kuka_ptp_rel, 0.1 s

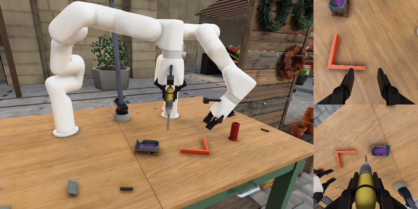R joints 34 22 18 80 -6 79 82, 446 106 280, -1 0 -100, -49 -87 0, 31. L joints 0 11 -16 125 25 73 -145, 435 350 110, -30 -46 -84, -90 44 8, 52. Camera 1054 -230 480, -86 39 -33, 41 91 3

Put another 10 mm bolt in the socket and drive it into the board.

R: GRIP(0.0)
L: PTP_REL {A1 -0.69, A2 -1.74, A3 -1.14, A4 1.41, A5 -3.09, A6 -1.88, A7 0.84}
L: GRIP(50.1)
